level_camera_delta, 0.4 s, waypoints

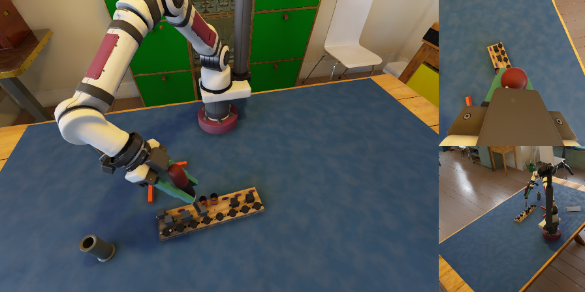R -78 408 216, 58 81 -6, -17 4 -98, 30. Camera 614, -2 77 64, 100 3 0

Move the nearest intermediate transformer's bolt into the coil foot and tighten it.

R501531506497499513470
